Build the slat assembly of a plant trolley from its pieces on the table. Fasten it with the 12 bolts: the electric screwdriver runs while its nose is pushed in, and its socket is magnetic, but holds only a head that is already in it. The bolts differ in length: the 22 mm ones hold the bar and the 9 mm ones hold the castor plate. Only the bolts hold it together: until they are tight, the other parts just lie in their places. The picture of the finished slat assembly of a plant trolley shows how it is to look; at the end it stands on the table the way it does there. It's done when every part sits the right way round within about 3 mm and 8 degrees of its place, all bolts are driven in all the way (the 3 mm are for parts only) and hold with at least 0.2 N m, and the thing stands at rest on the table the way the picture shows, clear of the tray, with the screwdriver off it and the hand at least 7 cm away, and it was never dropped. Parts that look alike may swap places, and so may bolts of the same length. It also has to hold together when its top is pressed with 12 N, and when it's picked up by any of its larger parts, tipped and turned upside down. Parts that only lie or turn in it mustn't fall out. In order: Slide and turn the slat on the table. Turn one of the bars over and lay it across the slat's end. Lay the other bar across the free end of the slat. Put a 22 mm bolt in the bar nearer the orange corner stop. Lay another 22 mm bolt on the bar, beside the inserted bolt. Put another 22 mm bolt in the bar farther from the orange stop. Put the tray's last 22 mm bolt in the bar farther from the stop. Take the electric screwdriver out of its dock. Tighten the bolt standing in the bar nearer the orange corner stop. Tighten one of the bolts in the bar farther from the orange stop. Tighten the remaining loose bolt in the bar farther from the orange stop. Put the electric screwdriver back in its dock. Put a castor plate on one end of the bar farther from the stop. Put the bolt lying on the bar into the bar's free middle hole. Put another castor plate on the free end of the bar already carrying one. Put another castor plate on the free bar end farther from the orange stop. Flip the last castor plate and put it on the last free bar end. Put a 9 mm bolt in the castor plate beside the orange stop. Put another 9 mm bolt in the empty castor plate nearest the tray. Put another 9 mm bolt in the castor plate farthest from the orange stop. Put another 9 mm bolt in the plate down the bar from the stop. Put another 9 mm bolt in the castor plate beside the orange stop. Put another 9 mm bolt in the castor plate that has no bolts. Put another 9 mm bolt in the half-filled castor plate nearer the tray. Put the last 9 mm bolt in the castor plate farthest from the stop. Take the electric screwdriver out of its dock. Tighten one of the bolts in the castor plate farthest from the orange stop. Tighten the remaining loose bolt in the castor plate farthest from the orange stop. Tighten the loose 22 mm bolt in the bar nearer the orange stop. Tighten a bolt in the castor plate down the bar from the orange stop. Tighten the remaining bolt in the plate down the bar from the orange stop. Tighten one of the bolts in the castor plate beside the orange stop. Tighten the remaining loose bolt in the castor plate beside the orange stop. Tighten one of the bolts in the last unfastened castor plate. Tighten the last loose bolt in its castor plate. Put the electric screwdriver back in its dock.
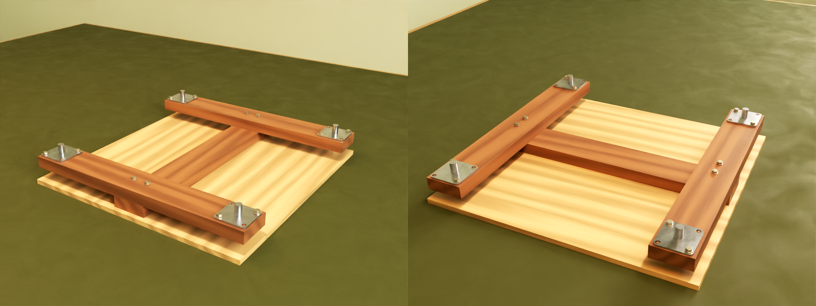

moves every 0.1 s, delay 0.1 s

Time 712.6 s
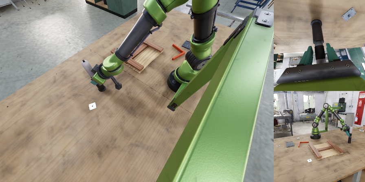C562 R442603325438574526462501407046e534509327

hold
hold
R500500500500500500460
R500500500500500500460
R500500500500500500460
hold
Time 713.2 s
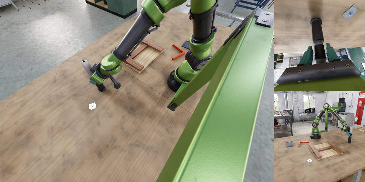C562 R441603326438574526462500407045e533509327

R500500500500500500490
R500500500500500500490
R500500500500500500490
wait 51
R500497500
R500492500
R500482500
R500473501
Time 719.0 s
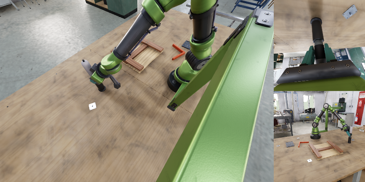C562 R441602326438574526462501407035e534509328

R500466501
R499462500
R500464503500500500500
R501469510500500499500
R502478520500500498500
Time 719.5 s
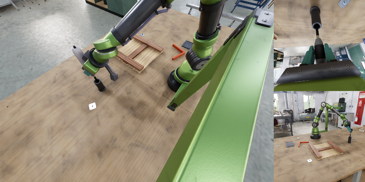C562 R441585326438574526462501407035e542505331

R504487530500500497500
R507495541500500496500
R511501548499499496500
R513503551499499497500
R513503552499500497500
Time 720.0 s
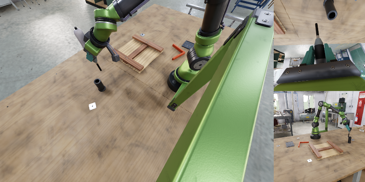C562 R445579345443578525463502407035e548502338

R515503551499500497500
R518503549499499497500
R521503548500499497500
R523503547500499498500
R526503545499498499500
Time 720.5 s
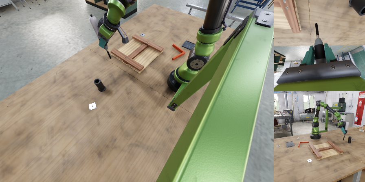C562 R454582372447582522464502407035e553501344

R528501544499498499500
R530501542499499499500
R532503541499499500500
R534503540499498501500
R536502539500498502500
